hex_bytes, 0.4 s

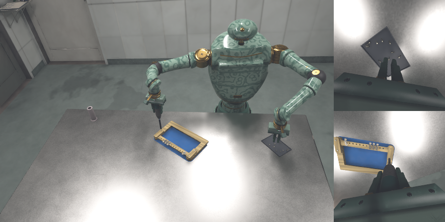R -170 1074 1211, 0 100 -1, -93 0 35, 35. L 514 1233 1050, 1 100 0, -95 1 30, 11. Base. Camera 1282, -7 66 74, 99 11 0

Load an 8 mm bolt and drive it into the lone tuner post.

800800800800800800C4B7EA80185A7F38057F2E66800800800
